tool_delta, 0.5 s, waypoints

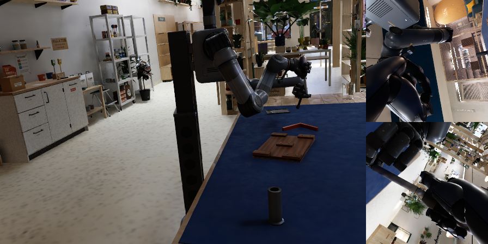R 656 252 1706, 91 23 -35, 35 4 94, 0, tips 67 95 79, 23 31 75, 6 27 65, -12 25 63. L 620 377 1723, 28 6 -96, 82 50 27, 0, tips 17 -40 107, 24 -51 108, 6 -44 68, -13 -41 61. Base. Camera 576, -3 25 97, 99 11 0

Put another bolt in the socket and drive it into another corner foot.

R503494499510502503500t500500500i500501494m500504496r500504493 L500500500t501498499i500502499m500500500r500500500
